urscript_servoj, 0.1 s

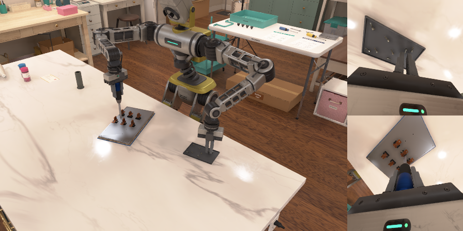R joints 92 25 -89 94 -88 90 -18, 453 -65 955, 0 2 -100, 100 -5 0, 31. L joints 74 87 -104 111 -108 59 -123, 335 430 788, 9 5 -99, -45 89 0, 8. Torso joints 394. Base. Camera 1246 1035 1683, -62 -56 -54, -67 74 0
servoj([1.6014, 0.4363, -1.5603, 1.6332, -1.5378, 1.5752, -0.3192]) # right
rq_move(183) # right
servoj([1.2889, 1.5207, -1.8189, 1.9373, -1.8883, 1.0270, -2.1538]) # left
rq_move(237) # left
set_torso([0.394])
set_base([0.000, 0.000, 0.0000])

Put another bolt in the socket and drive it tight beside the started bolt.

servoj([1.5959, 0.4337, -1.5634, 1.6333, -1.5433, 1.5699, -0.3167]) # right
rq_move(255) # right
servoj([1.2762, 1.5052, -1.8252, 1.9210, -1.8952, 1.0093, -2.1437]) # left
rq_move(234) # left
set_base([0.000, 0.000, -0.0003])
